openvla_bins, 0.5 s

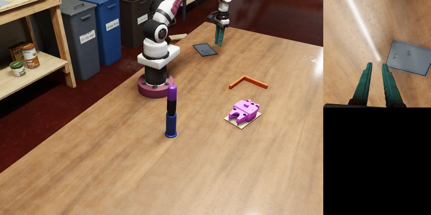R 308 -352 1580, -2 81 58, -45 -53 72, 22. Camera 1528, 0 -79 -61

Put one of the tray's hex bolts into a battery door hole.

75 119 184 132 98 99 69
